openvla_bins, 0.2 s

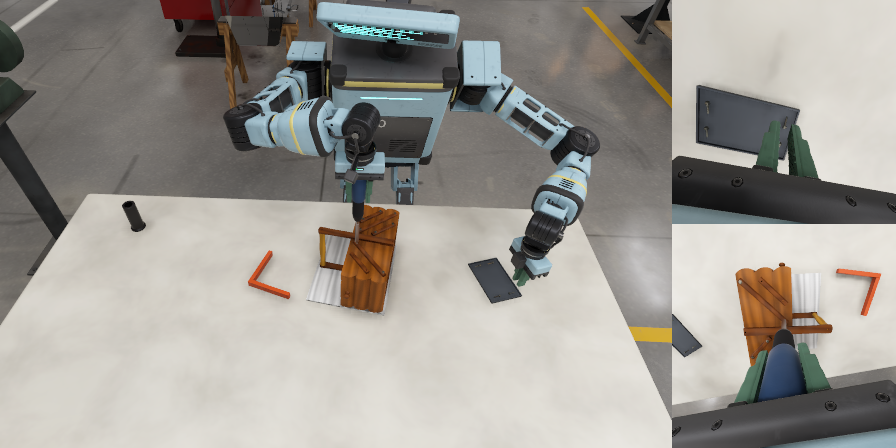R 55 -67 1088, 1 69 72, -100 -3 4, 34. L 516 156 1248, 0 70 71, 28 69 -67, 12. Base. Camera 1823, 0 -70 -71

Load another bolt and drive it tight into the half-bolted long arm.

129 126 129 128 128 128 1 128 128 128 128 128 128 27 128 128 128
